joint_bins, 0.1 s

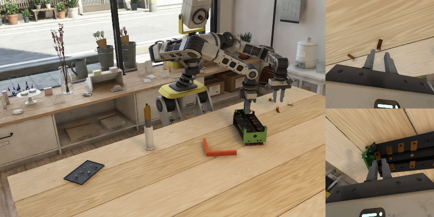R joints 107 -6 -127 72 -51 62 -3, 439 56 100, -11 4 -99, 89 -44 -12, 13. L joints 28 66 -32 112 -111 96 7, 376 346 67, 0 0 -100, -45 -89 0, 27. Torso joints 367. Base. Camera 1536 -977 760, -82 42 -40, 48 88 -5

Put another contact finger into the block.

126 127 127 127 127 127 128 0 128 128 128 128 128 128 128 63 128 128 128 128
